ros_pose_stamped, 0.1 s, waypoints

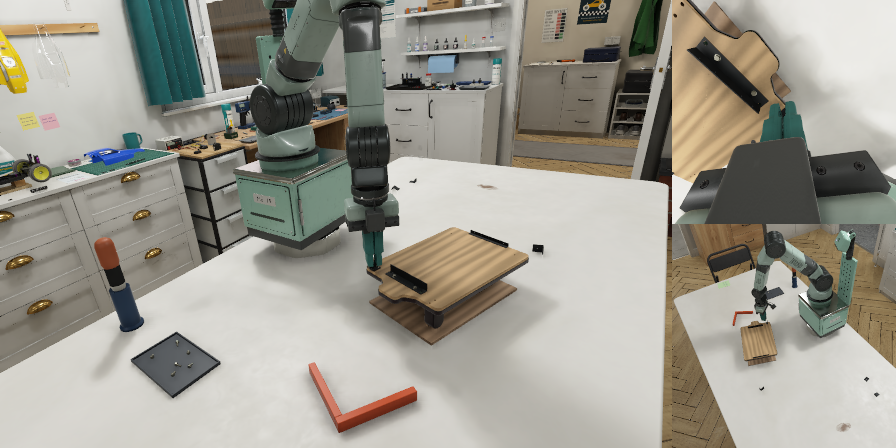R 335 -172 122, 1 0 -100, -73 -68 0, 6. Camera 717 -763 517, -57 71 -41, 80 59 -8
pose: {position: {x: 0.3346, y: -0.1724, z: 0.1217}, orientation: {x: -0.918, y: 0.397, z: -0.003, w: 0.000}}
gripper: {position: 0.0060}

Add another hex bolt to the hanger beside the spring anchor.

pose: {position: {x: 0.3333, y: -0.1705, z: 0.1137}, orientation: {x: -0.918, y: 0.397, z: -0.003, w: 0.000}}
gripper: {position: 0.0000}
